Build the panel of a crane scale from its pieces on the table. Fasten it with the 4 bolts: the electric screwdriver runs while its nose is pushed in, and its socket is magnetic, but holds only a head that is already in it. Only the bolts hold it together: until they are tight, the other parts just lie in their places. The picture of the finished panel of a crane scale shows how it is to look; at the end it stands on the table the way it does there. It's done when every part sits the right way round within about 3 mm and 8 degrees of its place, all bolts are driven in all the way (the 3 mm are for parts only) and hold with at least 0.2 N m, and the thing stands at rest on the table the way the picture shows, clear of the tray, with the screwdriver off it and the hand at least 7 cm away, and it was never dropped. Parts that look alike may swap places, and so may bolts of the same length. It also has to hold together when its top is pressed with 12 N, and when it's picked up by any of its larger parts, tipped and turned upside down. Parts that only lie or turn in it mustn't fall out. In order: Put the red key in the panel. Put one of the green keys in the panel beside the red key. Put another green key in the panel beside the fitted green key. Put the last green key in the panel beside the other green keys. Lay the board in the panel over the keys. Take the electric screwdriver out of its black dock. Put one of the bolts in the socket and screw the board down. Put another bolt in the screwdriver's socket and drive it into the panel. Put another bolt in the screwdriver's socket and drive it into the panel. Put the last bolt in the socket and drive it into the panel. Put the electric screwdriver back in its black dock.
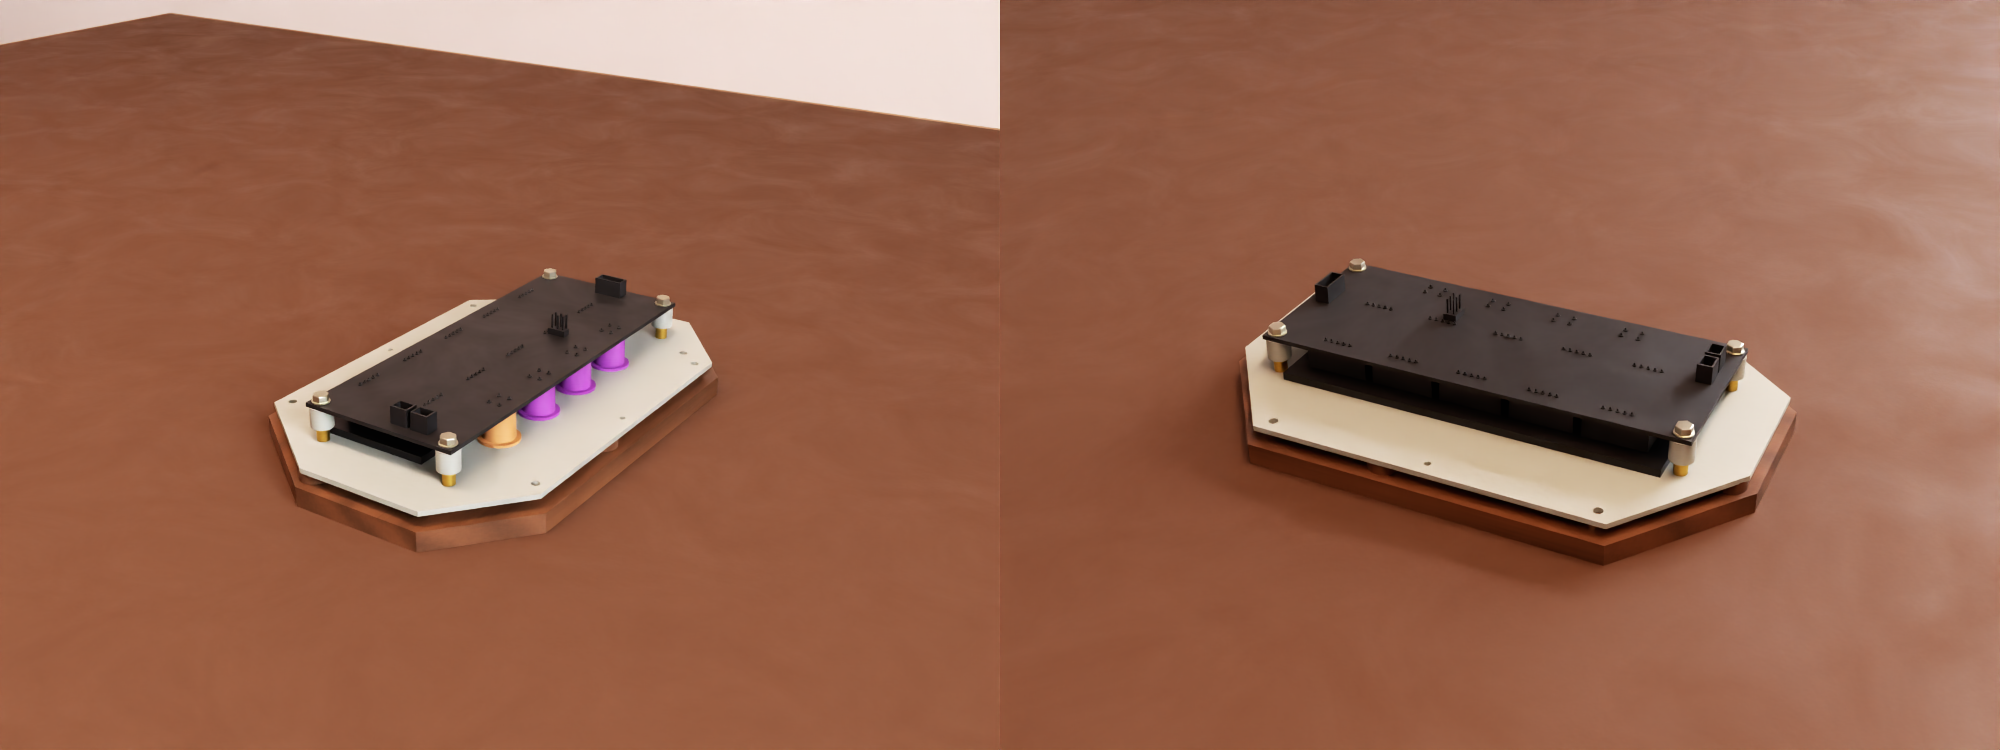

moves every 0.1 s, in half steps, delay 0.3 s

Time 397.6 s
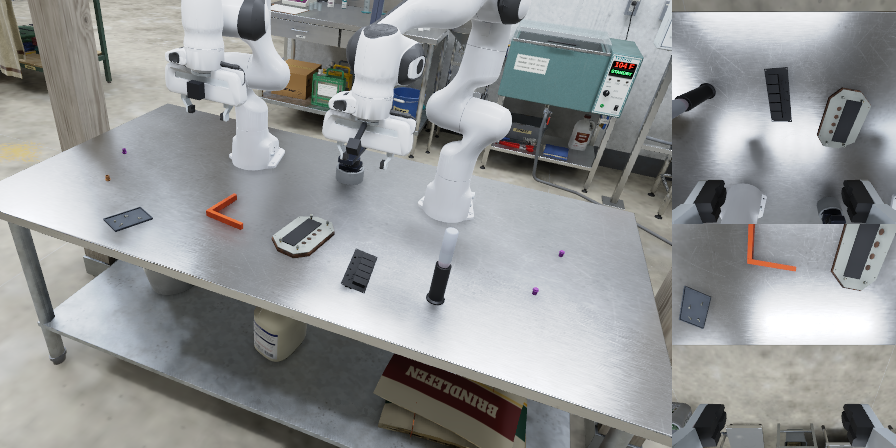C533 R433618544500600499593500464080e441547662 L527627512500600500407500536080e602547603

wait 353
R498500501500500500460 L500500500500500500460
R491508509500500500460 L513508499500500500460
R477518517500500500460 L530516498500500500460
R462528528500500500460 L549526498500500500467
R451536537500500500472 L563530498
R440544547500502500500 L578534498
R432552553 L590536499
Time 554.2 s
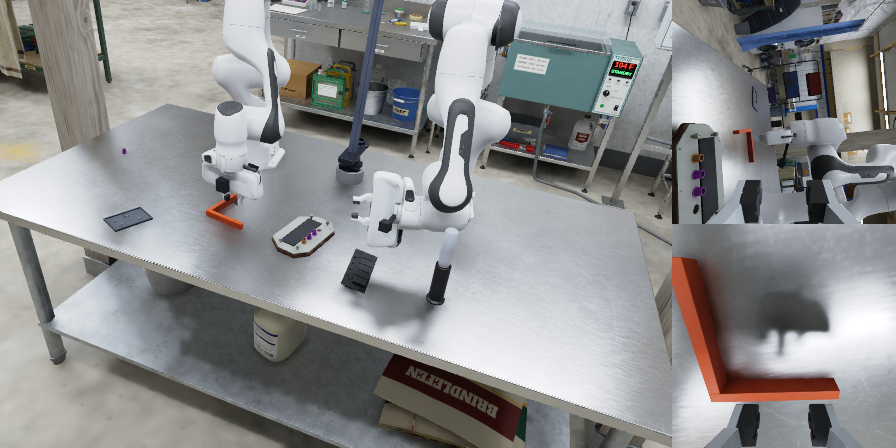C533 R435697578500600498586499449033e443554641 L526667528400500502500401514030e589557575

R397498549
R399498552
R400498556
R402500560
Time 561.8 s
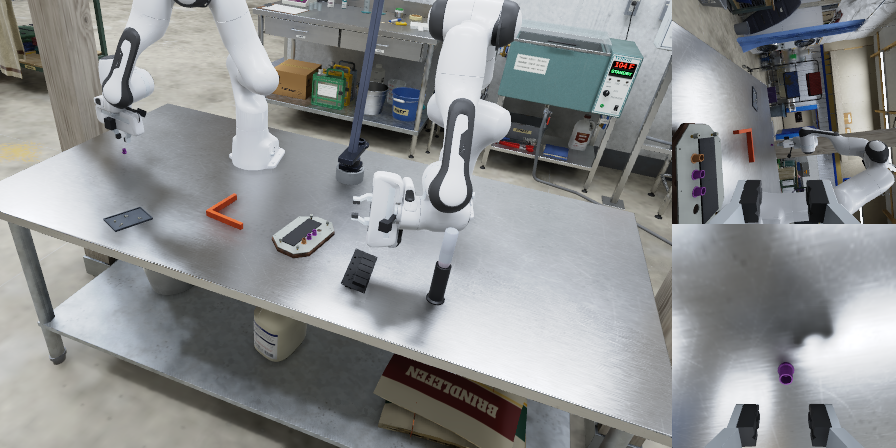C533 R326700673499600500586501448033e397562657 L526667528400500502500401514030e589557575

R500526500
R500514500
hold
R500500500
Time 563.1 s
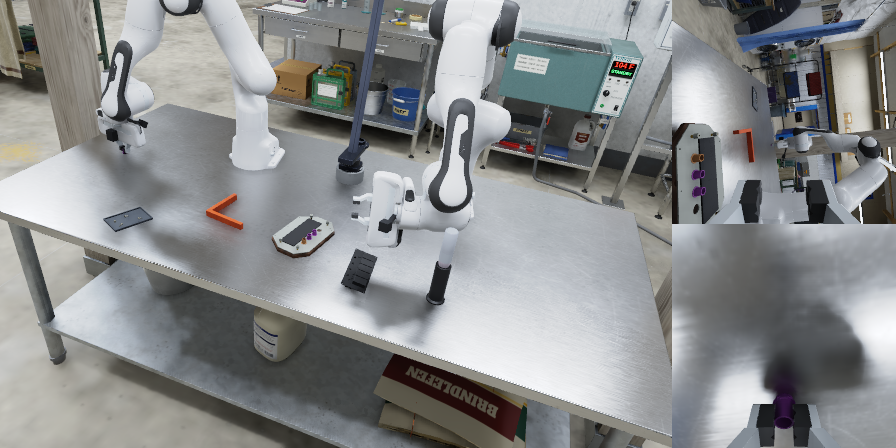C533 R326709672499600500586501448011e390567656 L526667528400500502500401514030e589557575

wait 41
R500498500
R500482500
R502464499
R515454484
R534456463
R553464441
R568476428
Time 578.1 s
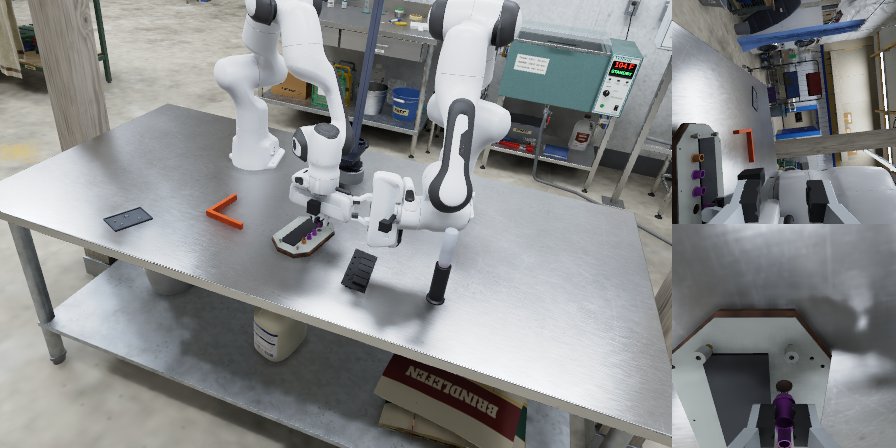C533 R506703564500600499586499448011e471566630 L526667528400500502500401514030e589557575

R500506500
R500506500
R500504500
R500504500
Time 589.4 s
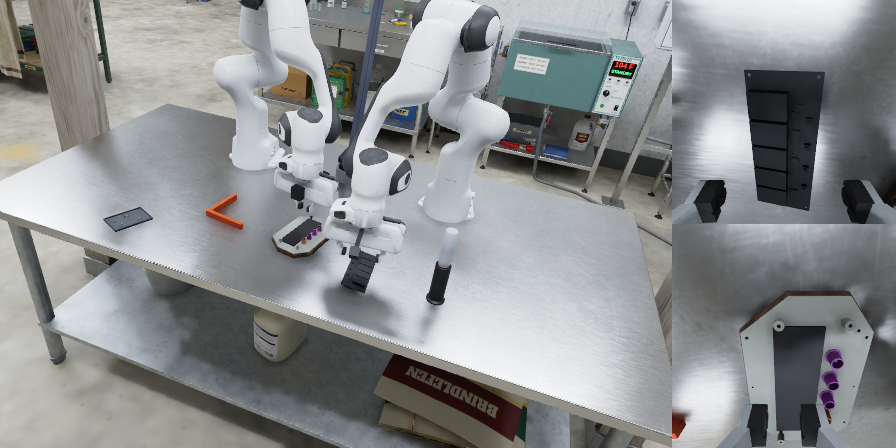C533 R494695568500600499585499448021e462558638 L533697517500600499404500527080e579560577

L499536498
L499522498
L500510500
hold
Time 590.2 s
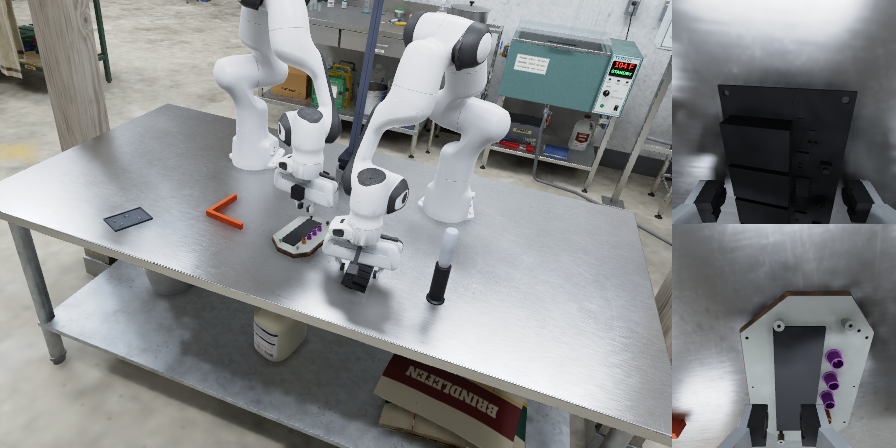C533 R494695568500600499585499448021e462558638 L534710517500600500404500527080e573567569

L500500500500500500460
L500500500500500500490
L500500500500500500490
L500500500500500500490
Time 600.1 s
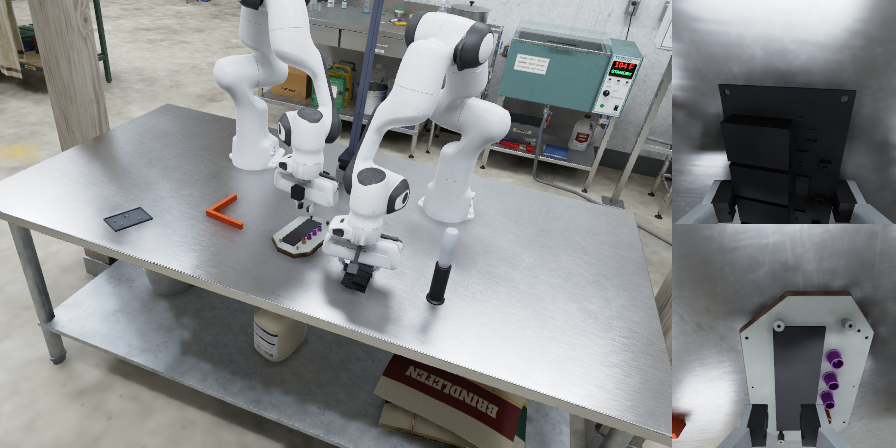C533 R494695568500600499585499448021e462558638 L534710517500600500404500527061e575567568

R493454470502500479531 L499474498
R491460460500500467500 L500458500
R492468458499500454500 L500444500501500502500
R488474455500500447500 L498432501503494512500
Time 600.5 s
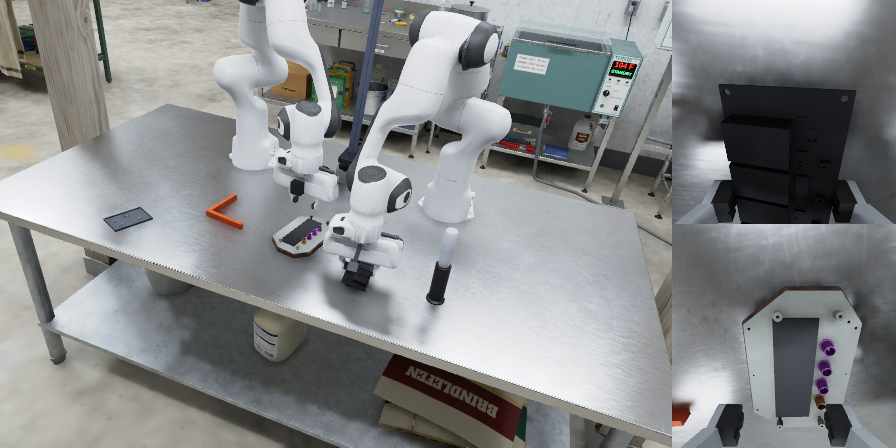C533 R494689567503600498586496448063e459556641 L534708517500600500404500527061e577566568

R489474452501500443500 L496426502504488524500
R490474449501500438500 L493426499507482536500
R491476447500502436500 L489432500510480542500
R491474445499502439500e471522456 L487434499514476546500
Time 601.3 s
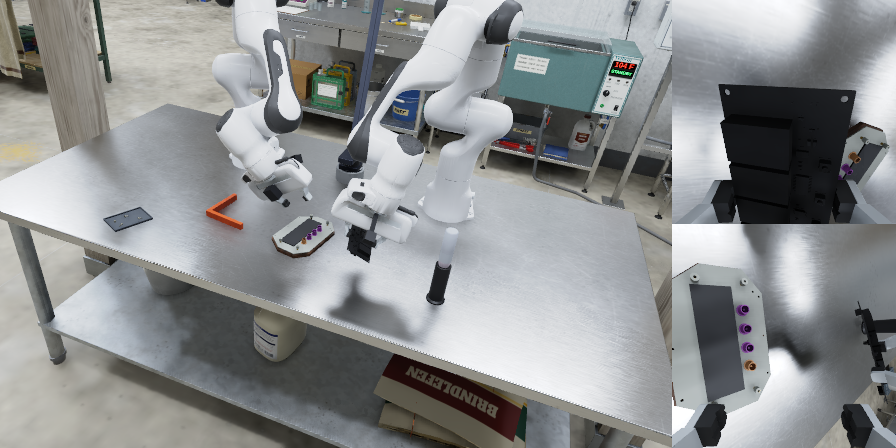C533 R489676546573568497558436449079e445560630 L532680517463593504408462507061e594552584

R486480458500500452500 L432468495525482550500
R487484462502500455500 L429488499526484548500
R489488466502498460500 L434498499525486546500
R489486466501498462500 L437502497523488542500e491526445
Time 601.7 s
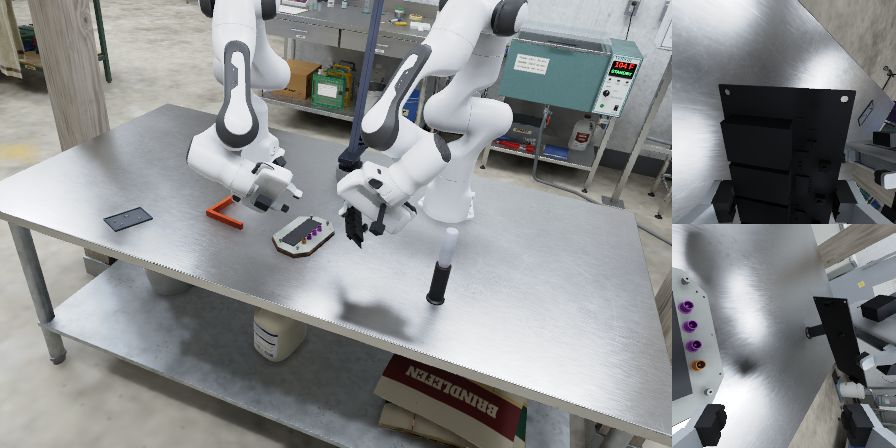C533 R487670536593536497530418450079e437568619 L522669517431572508428432486061e596552585

R488486464500500467500 L442504498523490540500
R488488468501500478500 L445504499521492537500
R490494478 L450506496520494535500
R495498489500500496500 L447500495518496529500
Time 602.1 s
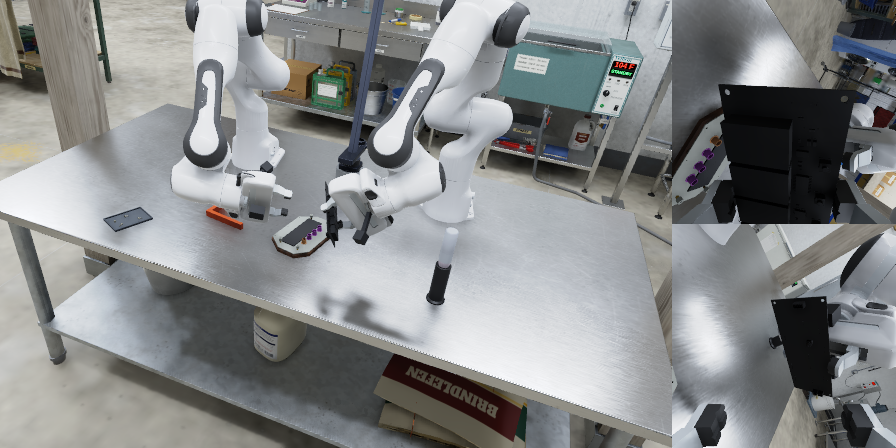C533 R485667529599511498509413451079e432575613 L510669517413549510451419469061e595555576

R499500498501500497500 L448498497514496522500
L454496501510498513500
L470500501505498506500
L484500498
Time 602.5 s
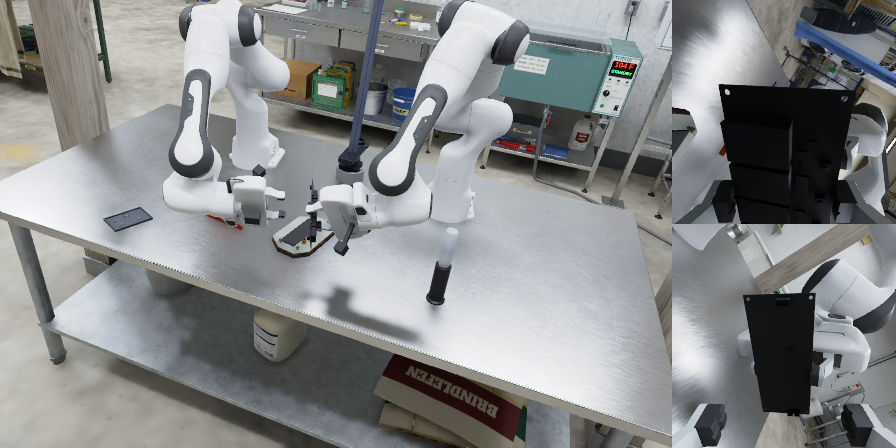C533 R483666524600501498499413451079e429580609 L497669516403523511475415454061e592563563

R500500500
hold
hold
hold
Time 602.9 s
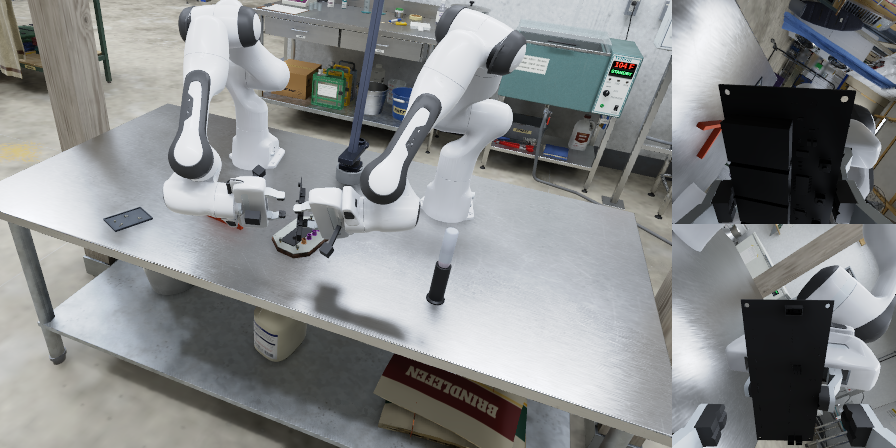C533 R483665524600500498499413450079e429580609 L491669516402518511479416451061e591565561

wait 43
R508500499
R525498497502498499500
R540496497
R543498498
R534500498499500498500
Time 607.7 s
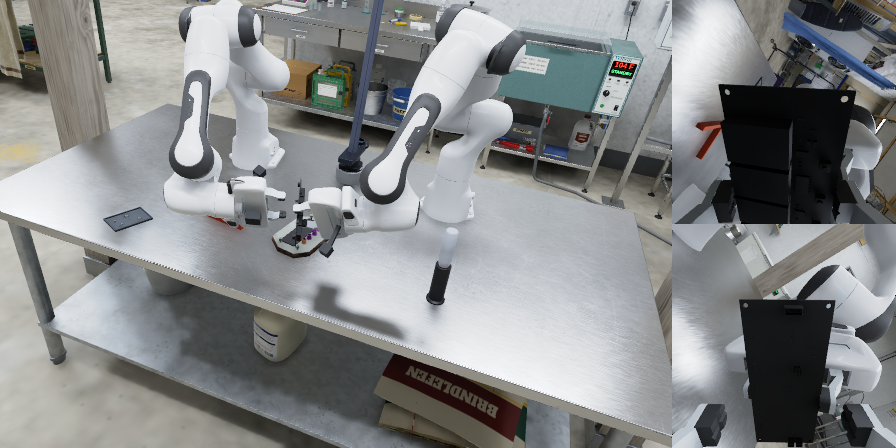C533 R484665524600500498499413450079e429580609 L491669516402518511479415451061e591565561

R523500498
R513500501
hold
hold
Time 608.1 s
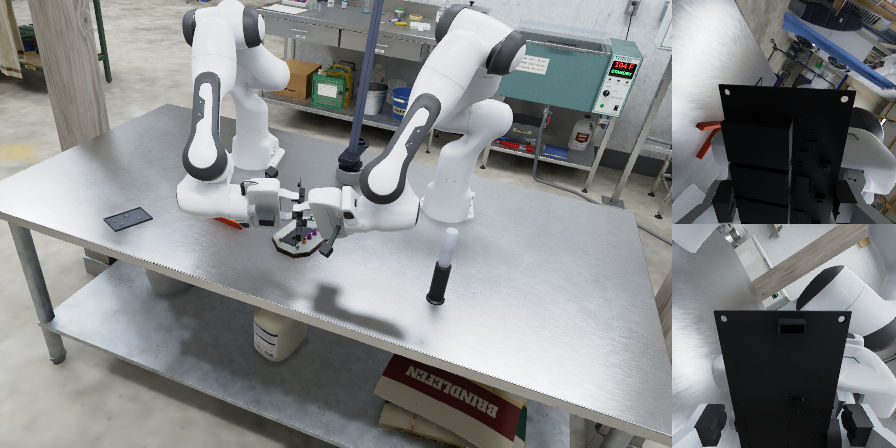C533 R492665523600499499499413450079e432581608 L491669516402518511479415451061e591565561

hold
R500500500500500500460
R500500500500500500460
R500500500500500500460
R500500500500500500460
R500498500500500500490
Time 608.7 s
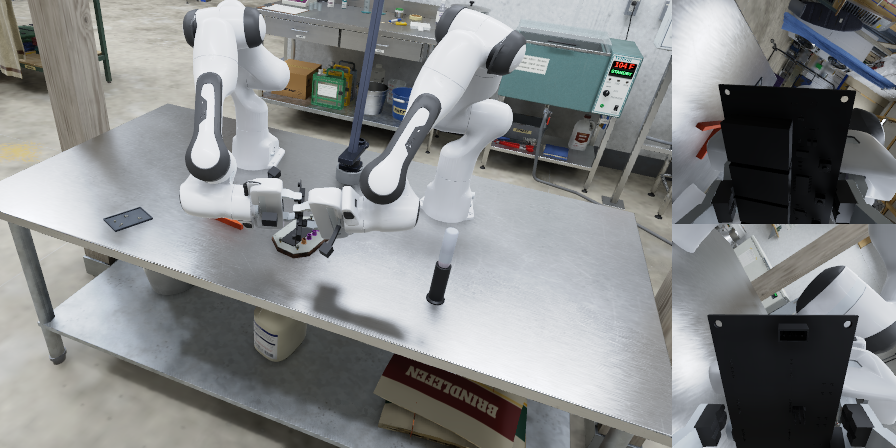C533 R493665523600499499499413450079e432581608 L491669516402518511479415451061e591565561

R500498500500500500490
R500500500500500500490
hold
hold
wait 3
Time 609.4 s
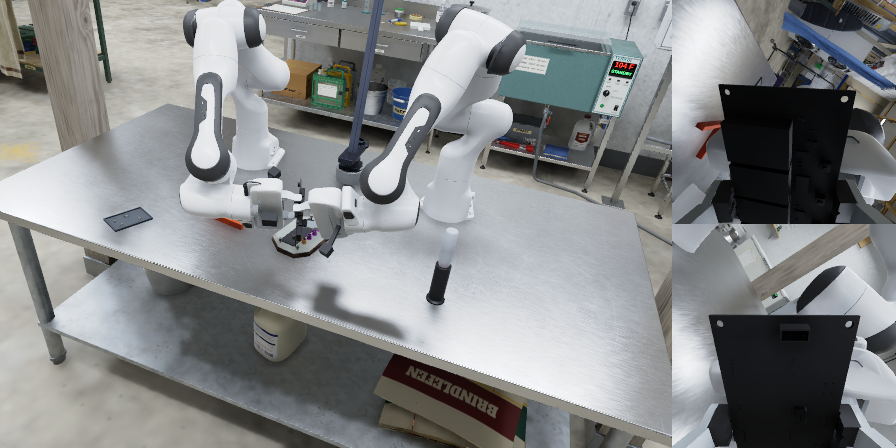C533 R493665523600499499499413450065e432581608 L491669516402518511479416451061e591565561

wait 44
L500500500500500500519
hold
hold
hold
hold
hold
hold
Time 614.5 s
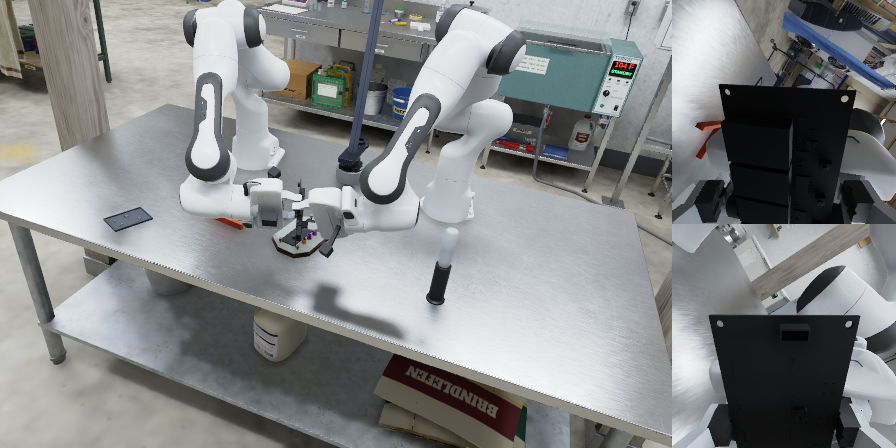C533 R493665523600499499499413450065e432581608 L491669516402518511479416451080e591565561

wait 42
R495498498 L506500499
R487498499 L513498499
R477500502 L523496496
R474502505501500502500 L529492496500500500478
R485514520500500511500 L523470498
R504530538500500524500 L512444501497502499500
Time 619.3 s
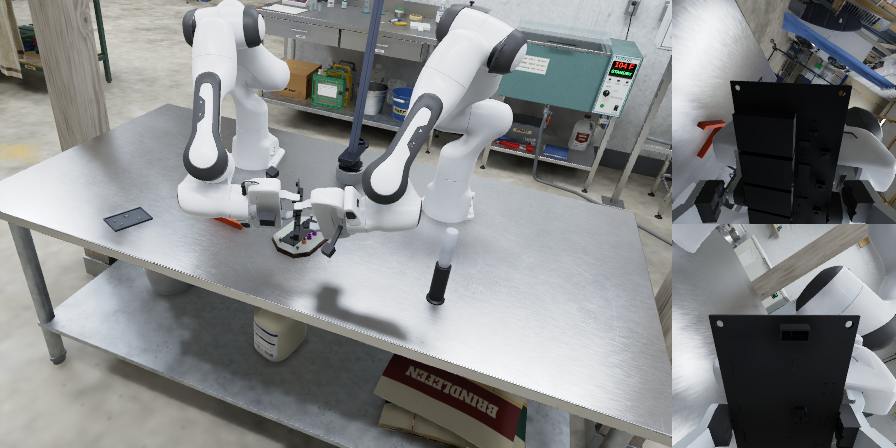C533 R491665523600499499499413450065e432581608 L493669516402518511479415451080e591564562

R516536545501498537500 L511424500490504492500
R515536544502498549500 L524422494482504484500
R513536543500500559500 L544438491470508476500
R512538547500500564500 L564466486465512470500
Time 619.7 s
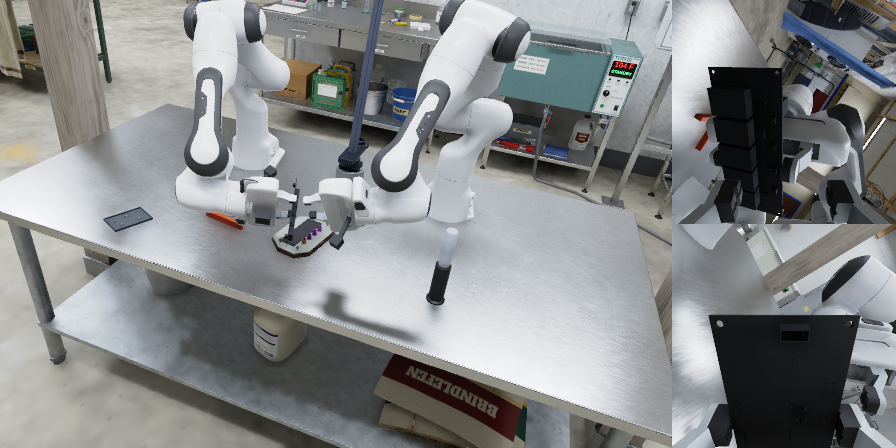C533 R490669529599511499508414450065e432578610 L497661516402519511478415452058e594560568

R511540548499500566500 L579488480460516465500
R510538546500498568500 L585498475457518462500
R511538543502498567500 L586504468459522462500
R509536540500500564500 L584506462460526461500
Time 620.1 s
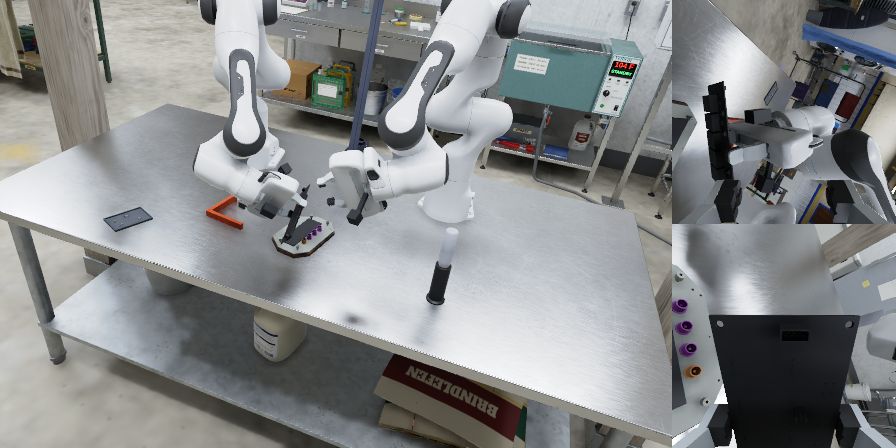C533 R492677538587550499542425448065e441567619 L508649513409539511459413474058e597551585

R508534538498500560500 L581508457462528460500
R510530537499500557500 L582504454464530459500
R511530534500500553500e551498521 L585504455466534458500
R511528534497500547500 L587502454469536459500
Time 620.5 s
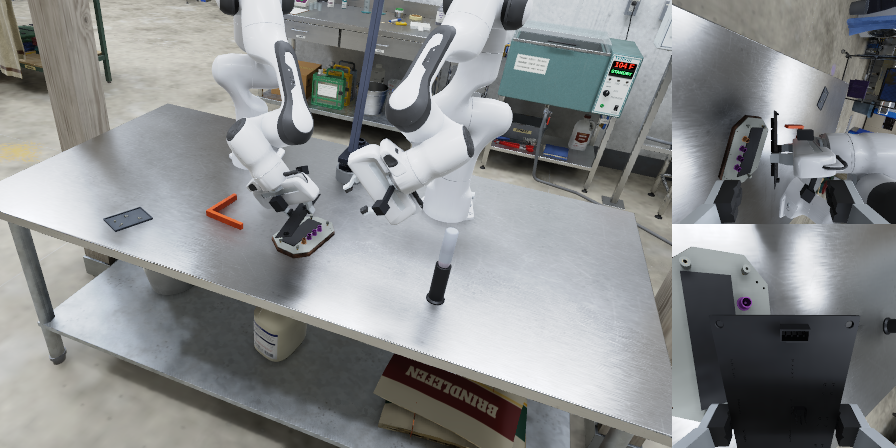C533 R493685547556583500571452448065e451562628 L526649506425566509435425508058e599549592

R509528531498498545500 L584504458473536460500
R507528530498498540500 L583504460477536460500
R505534531500500533500 L582506472481534463500
R506540532500500524500 L579504484484534465500
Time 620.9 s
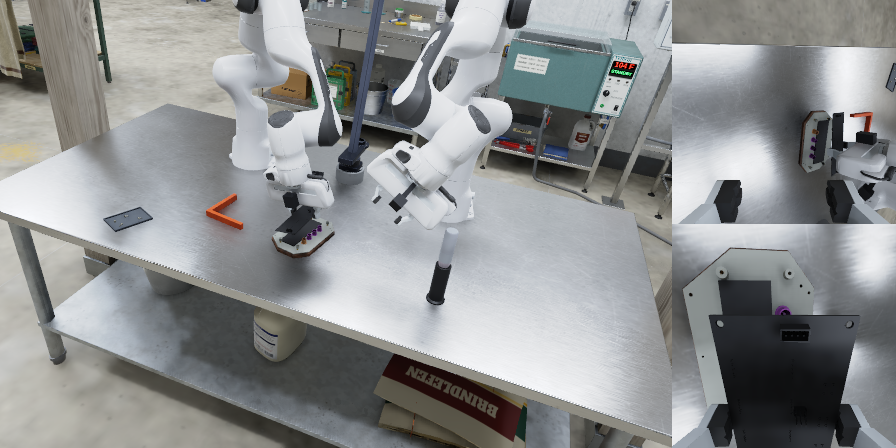C533 R495691554522597500583481448065e460561633 L544649497450586506423452542058e601549593

R505538522499500513500 L572502500488532468500
R503528507500500504500 L568502509491530469500
R500516500 L565504517491528471500
L566504521494526472500
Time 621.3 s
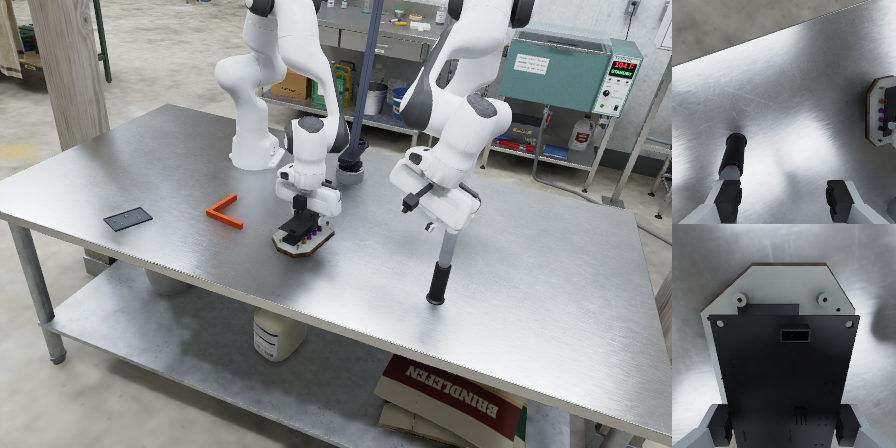C533 R497698561501600500586499448065e469563634 L561650492475597503428479566058e602548593

R500500500 L565508523497520479500
L560514526500514485500
L544524520500508491500
L520526511
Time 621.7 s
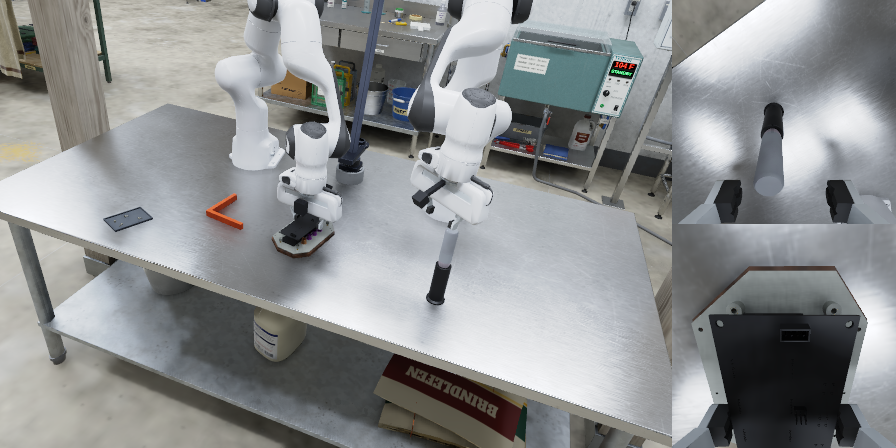C533 R497701561500600500586500448065e471565632 L574650495495600500440497580058e603547599

L506520504
hold
hold
L500500500
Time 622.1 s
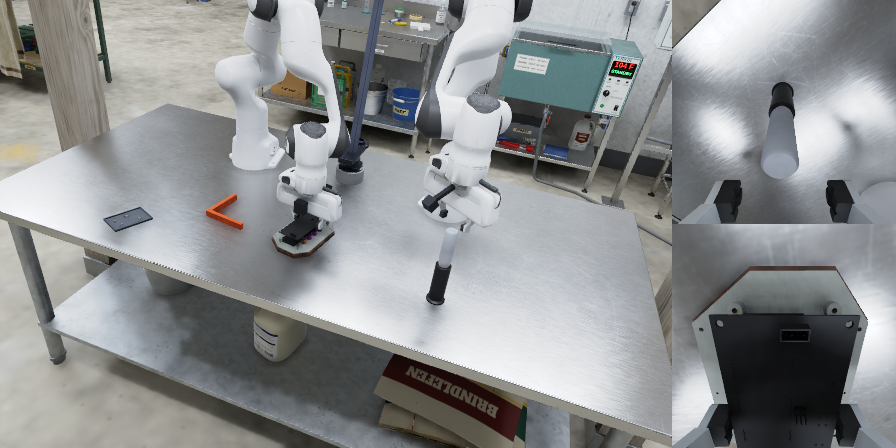C533 R497701561500600500586500448065e471565632 L582655499500600500444500583058e603547602

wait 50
R500500500 L500502500
R500508500 L499514498
R500516500 L501528497
R500518500 L501540497
R500512500 L500544496
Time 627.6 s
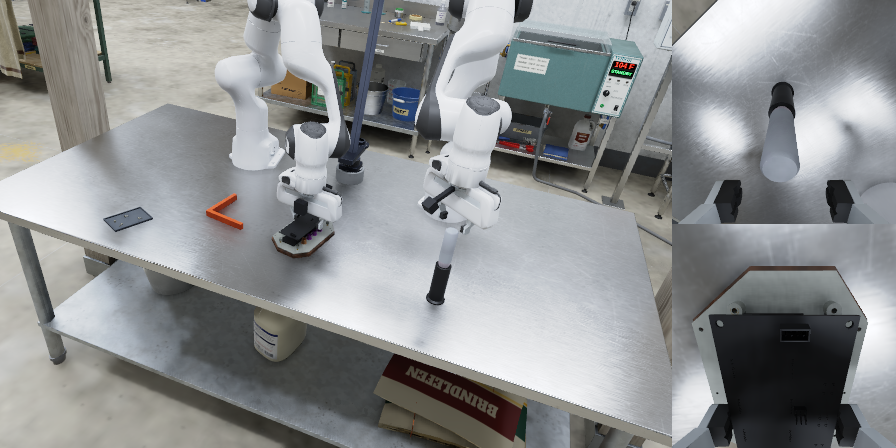C533 R497701561500600500586500448065e471565632 L582655498500600500444500583058e604547601

R500508500 L501544497
R501504502 L502536499
R501504502 L500524500
R500504500 L499516498500500500460
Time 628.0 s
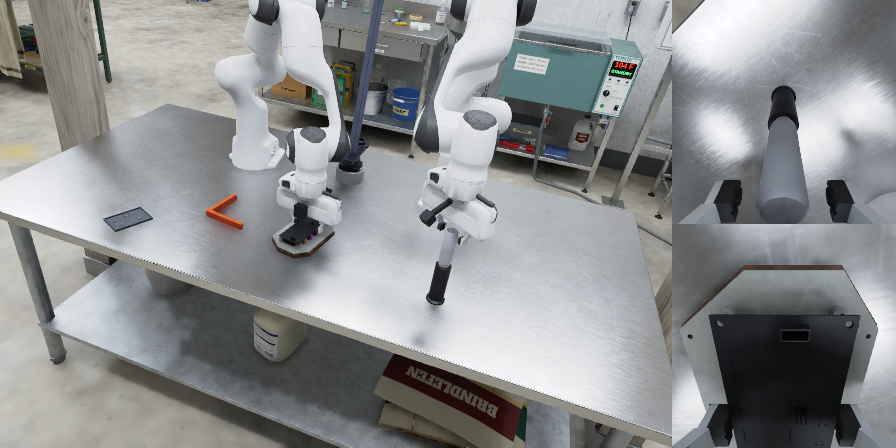C533 R497705561500600500586500448065e472567631 L582664498500600500444500583058e604548596

R500504500 L499506498500500500460
R500504500 L500502500500500500460
R500504500 L500500500500500500460
R498504501 L500500500500500500460
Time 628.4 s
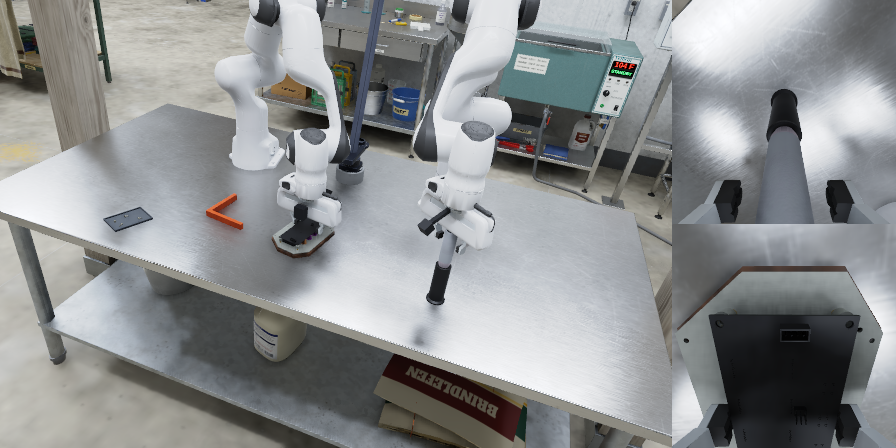C533 R497706561500600500586500448065e473567630 L582669497500600500444500583058e604549591

R500502500
hold
hold
hold
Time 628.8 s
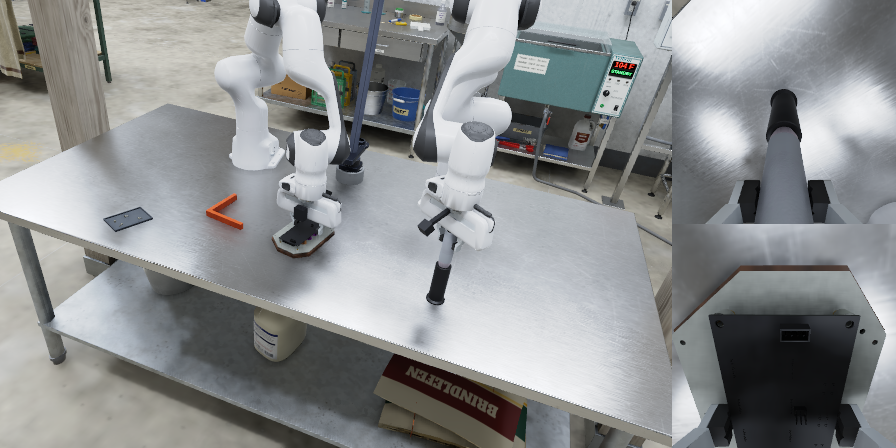C533 R497706561500600500586500448065e473568630 L582669498500600500444500583032e604549591

hold
hold
hold
hold
hold
hold
hold
hold
hold
hold
hold
hold
L500500500
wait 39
R500502500500500500514
R500502500500500500513
hold
hold
R500498500
R499492498
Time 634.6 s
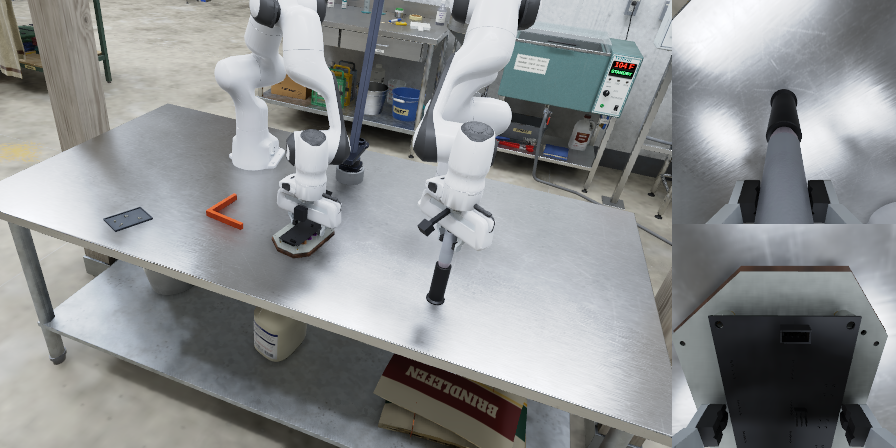C533 R497707561500600500586500448079e473568630 L582669498500600500444500583032e604549591

R499486498
R500480500
R497478503500500500460
R481474502500502500460
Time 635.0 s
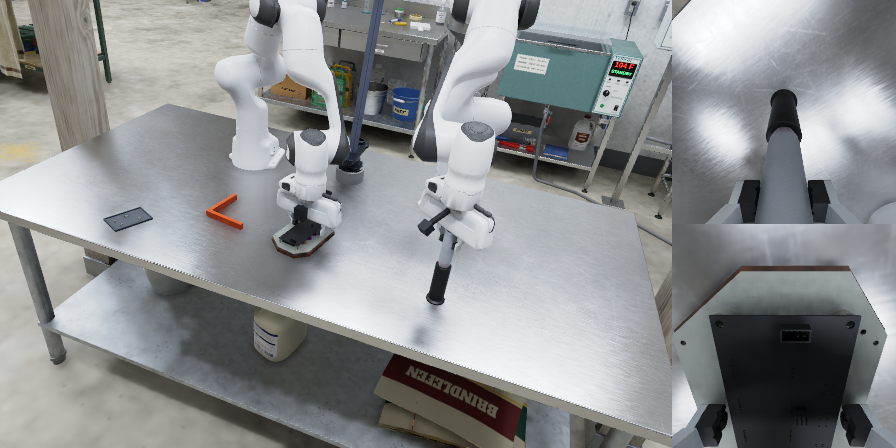C533 R497706561500600500586500448078e473567630 L582669498500600500444500583032e604549591

R459474501500504500460
R429480499500512500460
R408490500500520500460
R394496499500532500471
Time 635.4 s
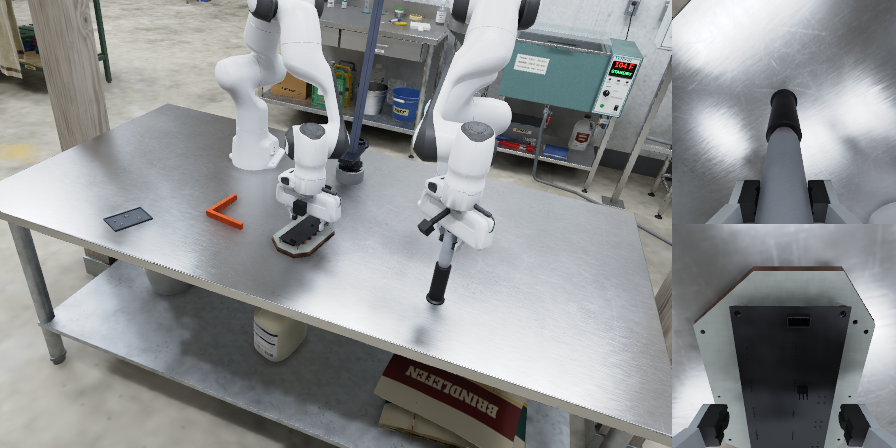C533 R494701561500600500585500448061e469563633 L582669498500600500444500583032e604549591

R393498500500542500500
R391500501501548502500
R390500499501550502500
R388498500500552500500
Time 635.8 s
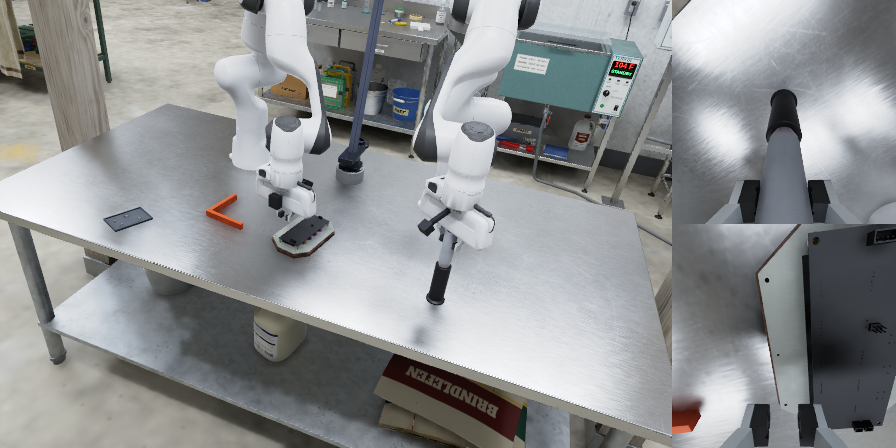C533 R477698561500600499577499436012e464561634 L582669498500600500444500583032e604549591

R387498503500550500500
R387498503501550502500
R386502501501550502500
R386502496501550502500e484508483
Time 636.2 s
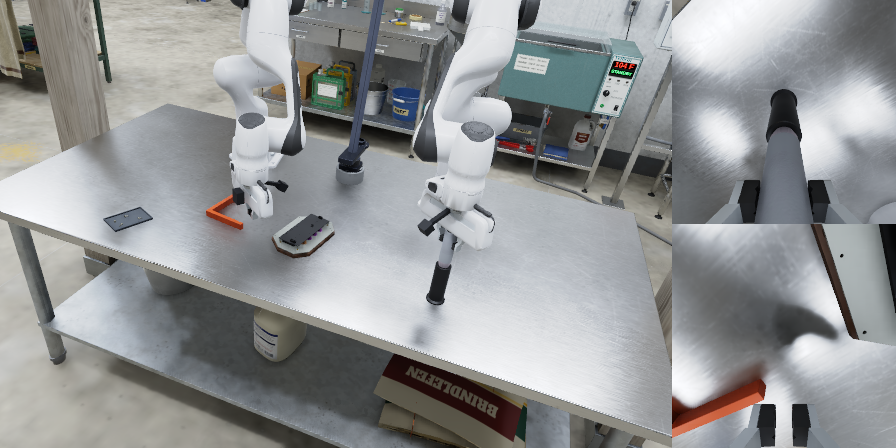C533 R451698561500600499544499410011e455559633 L582669498500600500444500583032e604549591

R386502496500550500500
R387500498498548501500
R384500500499550503500
R386502501501550502500
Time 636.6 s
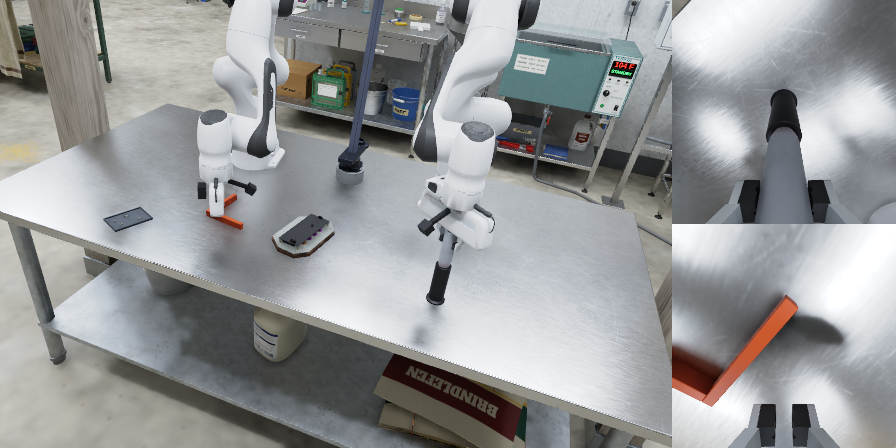C533 R430698561500600500513500401011e452560631 L582669498500600500444500583032e604549591

R386500501500550500500
R390502499500548500500
R393502500498546501500
R400502501498544501500
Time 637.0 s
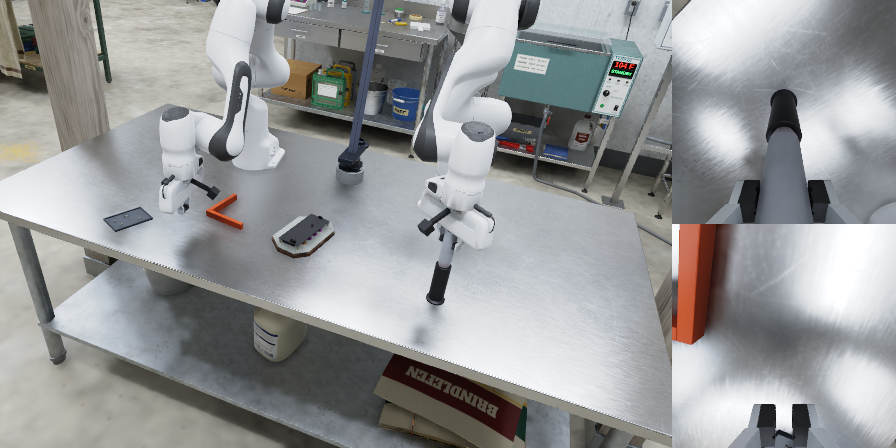C533 R402699561500600500471500404011e445563624 L582669498500600500444500583032e604549591

R402500502499542503500
R406500501501534502500
R406500501500528500500
R415504501498520501500
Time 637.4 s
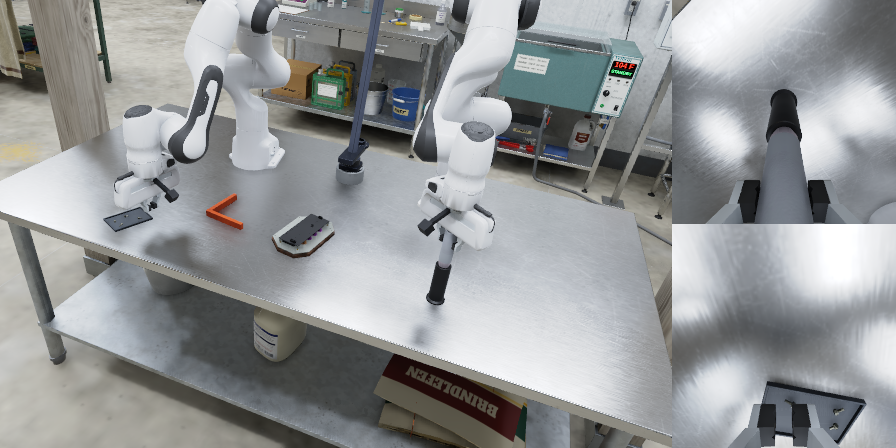C533 R383699561500600499444499417011e440567620 L582669498500600500444500583032e604549591

R435508501498510501500e475526478
R459516501
R478520501
R494516501
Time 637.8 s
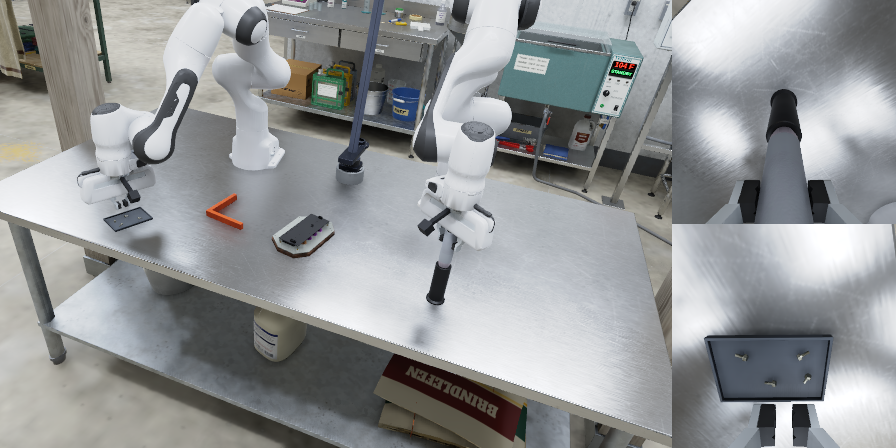C533 R363699561499600500427499432011e434573615 L582669498500600500444500583032e604549591

hold
hold
hold
hold
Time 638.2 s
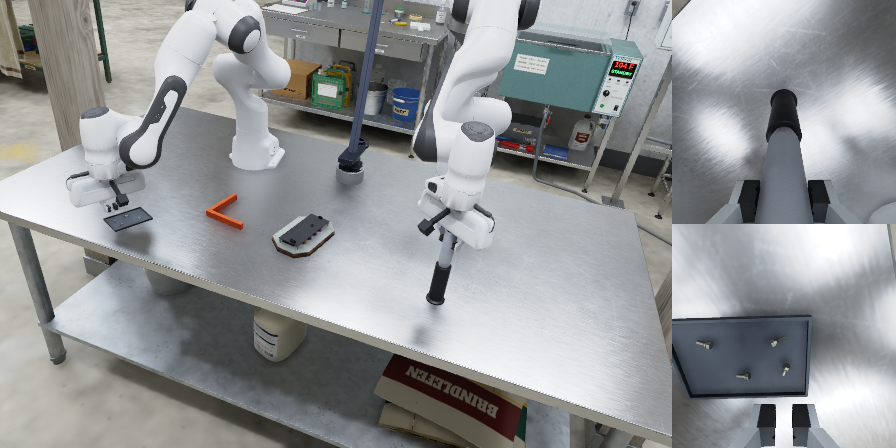C533 R357703561499600500427499432011e431577612 L582669498500600500444500583032e604549591

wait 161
R500502500
R500514500
R499524498
R499528498
R501522497
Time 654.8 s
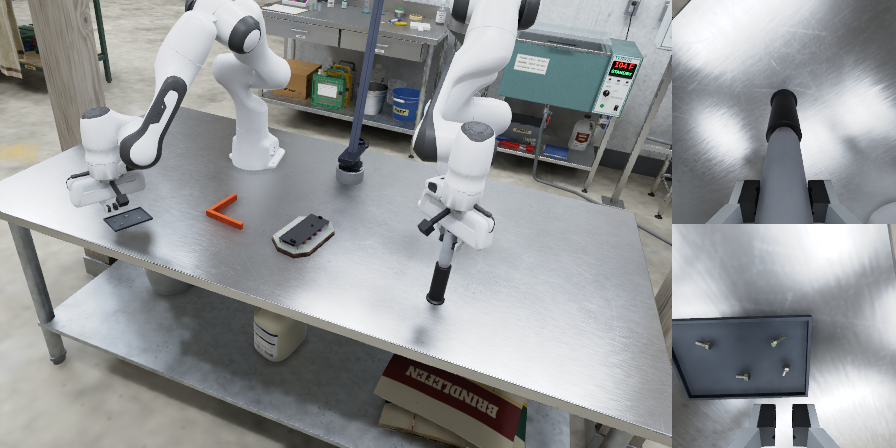C533 R357703561499600499427499432011e431577611 L582669498500600500444500583032e604549591

R500516500
R500510500
R499508498
R501508497
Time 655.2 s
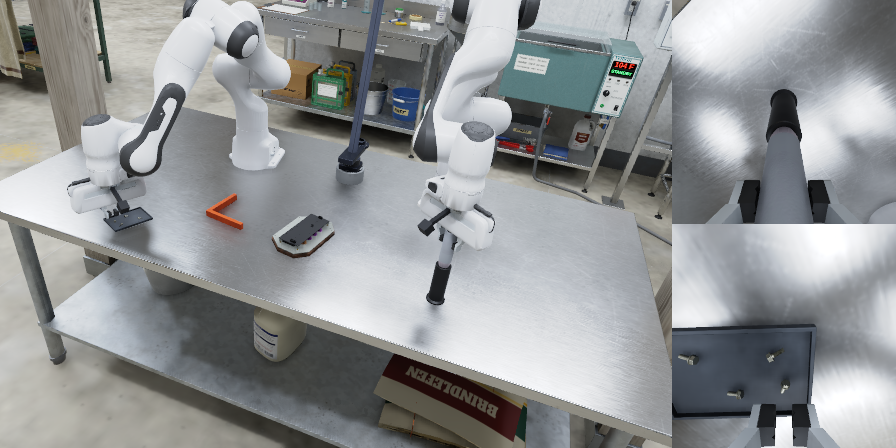C533 R357708561499600500427499432011e430580609 L582669498500600500444500583032e604549591

R500506500
R500504500
hold
R500502500
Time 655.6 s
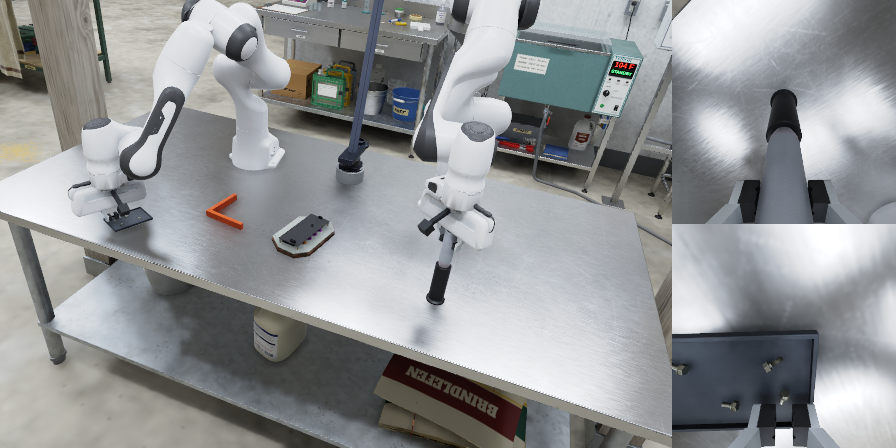C533 R357710561499600499427499432011e429581608 L582669498500600500444500583032e604549591

R500502500
R500502500500500500489
R500502500
hold
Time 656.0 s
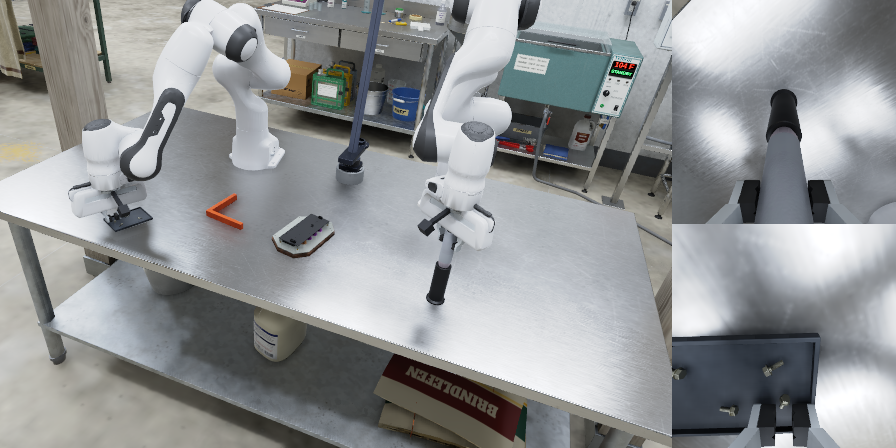C533 R357710561499600499427499432011e429581608 L582669498500600500444500583032e604549591

hold
hold
hold
hold
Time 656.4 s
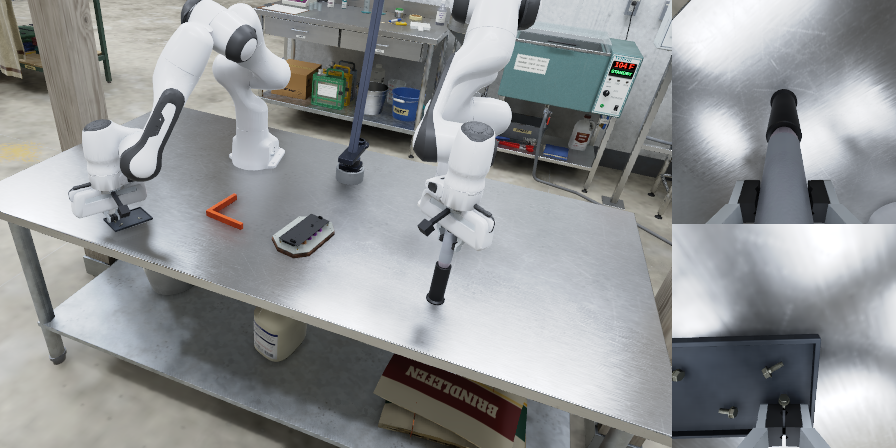C533 R357711561499600499427499432002e429582608 L582669498500600500444500583032e604549591

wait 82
R500500500
R500486500 L500496500
R501466502 L500490500
R504444500498498496500 L500482500
R513434501499496492500 L499472498
R534434498494494481500 L500460500
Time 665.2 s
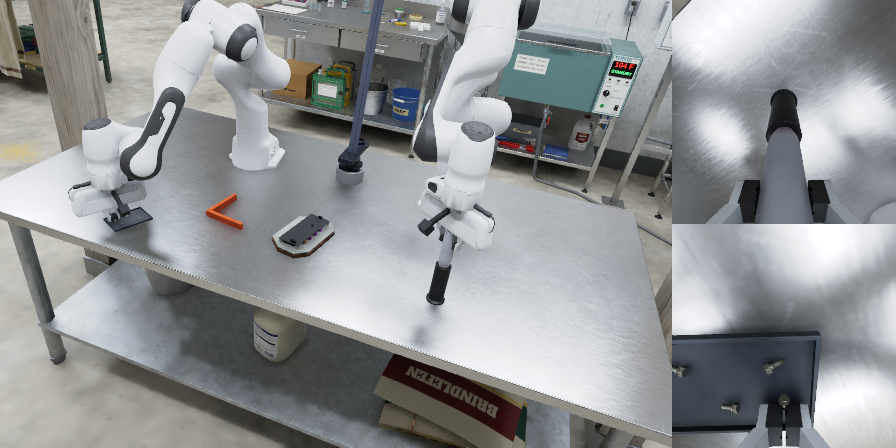C533 R357708561499600499426499432002e430579610 L582668498500600500444500583032e604549591

R565442497488490468500 L501452502
R590454495482486460500 L498442501
R606466492479484454500 L497434499
R612478491476484452500 L498426496
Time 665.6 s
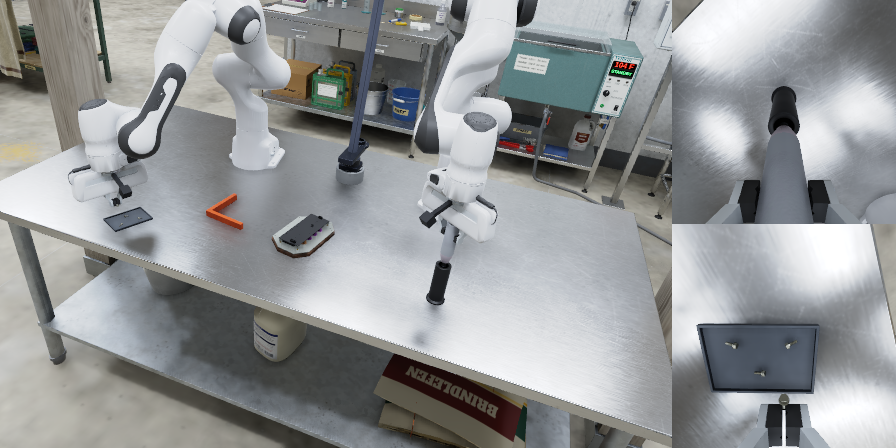C533 R362696561509600496429503430002e430572616 L582662498500600500444500583032e604548595

R612482491473486451500 L501426497
R613488493473486451500 L500426500e493498538
R614490495472486451500 L496430502
R610494496470486452500 L464450499
